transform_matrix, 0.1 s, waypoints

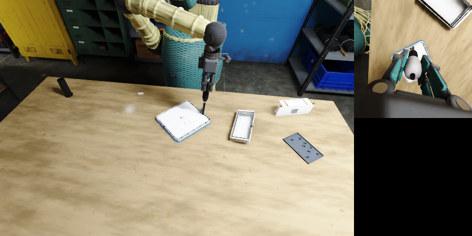R 463 365 210, 0 -1 -100, 90 44 -1, 33. Base. Camera 1134 634 750, -57 -37 -73, -54 84 -1
matrix: -0.444 0.896 -0.002 0.463 0.896 0.444 -0.013 0.365 -0.011 -0.007 -1.000 0.210; gripper: 0.033
base: 0.000 0.000 0.000

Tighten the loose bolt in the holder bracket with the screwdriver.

matrix: -0.435 0.900 0.003 0.464 0.900 0.435 -0.019 0.365 -0.019 -0.006 -1.000 0.208; gripper: 0.000
